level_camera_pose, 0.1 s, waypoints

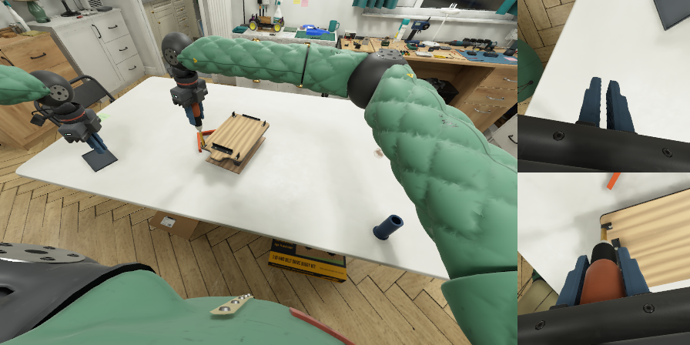R -220 384 579, -3 100 0, 50 1 87, 34. L -544 442 482, -1 100 0, -9 0 100, 9. Camera 604, 0 76 65, 100 0 0
R445596395497600500550501587034 L364611371499600500491500600009

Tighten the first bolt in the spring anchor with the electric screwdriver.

R445597395498600501549500587000 L364611371500600500491500600009
